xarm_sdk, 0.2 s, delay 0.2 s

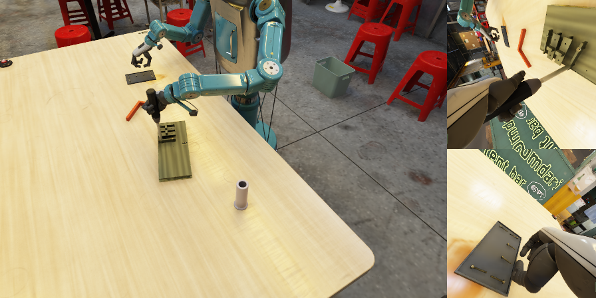R 505 -250 33, 4 -1 -100, 94 -34 4, 3, tips 17 33 107, 18 60 108, 6 44 74. L 678 327 173, 86 4 -50, 5 99 17, 0, tips 66 -96 78, 21 -33 75, 5 -30 65. Base. Camera 839 1181 833, -36 -61 -71, -87 50 1
right.set_servo_cartesian([504.7, -250.1, 32.7, 177.7, -0.1, 70.3])
right.set_gripper_position(30)
right.move_thumb(17.3, 33.5, 106.8)
right.move_index(18.5, 60.0, 107.8)
right.move_middle(6.5, 43.7, 74.2)
left.set_servo_cartesian([678.4, 327.1, 173.1, 161.8, 58.0, 161.6])
left.set_gripper_position(0)
left.move_thumb(66.0, -96.1, 78.0)
left.move_index(21.4, -32.6, 74.7)
left.move_middle(4.5, -29.9, 65.4)
base.move(0.0, 0.0, 0.0)

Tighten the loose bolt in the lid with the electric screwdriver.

right.set_servo_cartesian([504.8, -249.9, 32.4, 177.8, 0.0, 70.3])
right.move_thumb(17.2, 33.5, 106.8)
right.move_index(18.5, 60.0, 107.7)
right.move_middle(6.5, 43.8, 73.8)
left.set_servo_cartesian([677.6, 327.6, 168.2, 161.3, 58.1, 161.1])
left.move_thumb(64.7, -95.6, 79.9)
left.move_index(21.9, -33.5, 67.7)
left.move_middle(5.3, -34.9, 57.4)
base.move(0.1, 0.0, 0.0)
